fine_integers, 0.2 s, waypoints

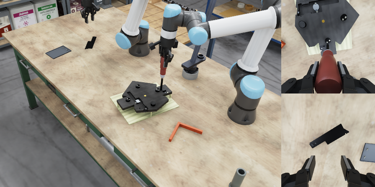R 261 -720 191, 0 0 -100, 98 21 0, 50. L 301 32 252, 4 -3 -100, -37 -93 1, 36. Camera 1241 849 1063, -53 -55 -64, -74 67 4
26136,-71959,19077,19741,24407,-42,5002,30139,3250,25154,30644,-5954,616,3582

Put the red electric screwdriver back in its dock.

26134,-71959,19077,19740,24405,-41,5002,30128,3247,24865,30698,-5963,651,2660
